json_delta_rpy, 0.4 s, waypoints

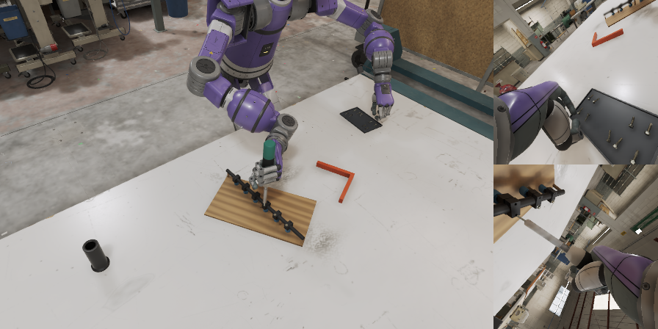R 626 -466 946, 0 -100 -2, 100 0 -3, 0, tips 35 64 103, 20 37 69, 5 36 68, -9 33 62. L 477 240 784, 2 -1 -100, -89 45 -2, 3, tips 17 -34 107, 18 -61 108, 6 -43 74, -10 -40 66. Base. Camera 1149 -800 1596, -61 39 -69, 53 85 1

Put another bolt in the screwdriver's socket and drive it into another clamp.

{"right": {"position": {"x": -0.5, "y": 0.7, "z": -2.2}, "rotation": {"roll": 0.4, "pitch": 0.1, "yaw": 0.1}, "thumb": {"thumb_x": -1.1, "thumb_y": 0.9, "thumb_z": -0.8}, "index": {"index_x": 1.9, "index_y": 8.8, "index_z": -11.2}, "middle": {"middle_x": 0.0, "middle_y": 6.9, "middle_z": -9.1}, "ring": {"ring_x": -0.6, "ring_y": 10.0, "ring_z": -8.0}}, "left": {"position": {"x": -0.2, "y": 0.1, "z": 0.1}, "thumb": {"thumb_x": 0.0, "thumb_y": 0.2, "thumb_z": 0.0}, "index": {"index_x": 0.0, "index_y": -0.1, "index_z": 0.0}, "middle": {"middle_x": 0.0, "middle_y": 0.0, "middle_z": -0.1}, "ring": {"ring_x": 0.0, "ring_y": 0.0, "ring_z": 0.1}}, "base": {"forward": 0.1, "left": 0.2, "turn_left": 0.0}}
